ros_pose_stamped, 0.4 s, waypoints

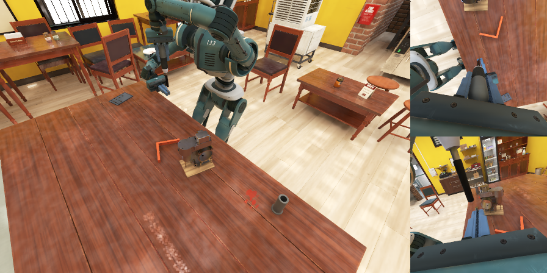R 376 -2 247, 0 99 -17, 100 -1 -2, 3. L 372 7 431, 0 1 -100, 87 -50 0, 30. Base. Camera 802 780 766, -48 -53 -70, -75 66 1
right_pose: {position: {x: 0.3762, y: -0.0019, z: 0.2471}, orientation: {x: -0.548, y: -0.535, z: -0.451, w: 0.459}}
right_gripper: {position: 0.0028}
left_pose: {position: {x: 0.3723, y: 0.0068, z: 0.4315}, orientation: {x: -0.865, y: -0.502, z: -0.005, w: 0.005}}
left_gripper: {position: 0.0304}
base: {forward: 0.0000, left: 0.0000, turn_left: 0.000}

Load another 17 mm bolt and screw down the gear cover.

right_pose: {position: {x: 0.3756, y: 0.0013, z: 0.2503}, orientation: {x: -0.538, y: -0.538, z: -0.460, w: 0.457}}
right_gripper: {position: 0.0001}
left_pose: {position: {x: 0.3721, y: 0.0069, z: 0.4322}, orientation: {x: -0.865, y: -0.502, z: -0.005, w: 0.005}}
left_gripper: {position: 0.0004}
base: {forward: 0.0000, left: -0.0002, turn_left: 0.000}
